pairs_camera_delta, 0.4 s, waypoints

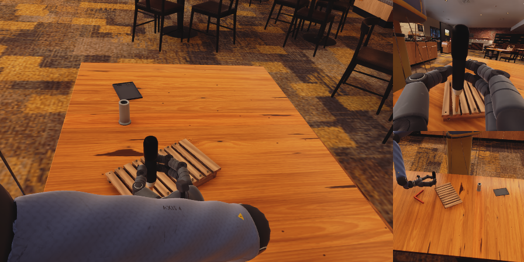R -108 91 767, -54 -54 64, 83 -26 49, 23, tips 0 -23 176, 15 22 178, -15 23 178. Base. Camera 708, 10 -81 -58

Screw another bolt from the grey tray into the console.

position x=-1 y=+0 z=-1 rotation rx=+0.1 ry=-0.7 rz=+0.1 grip=-15 thumb thumb_x=+0 thumb_y=+22 thumb_z=-9 index index_x=+0 index_y=-18 index_z=-6 middle middle_x=+0 middle_y=-17 middle_z=-7 | base forward=+0 left=+0 turn_left=+0.0
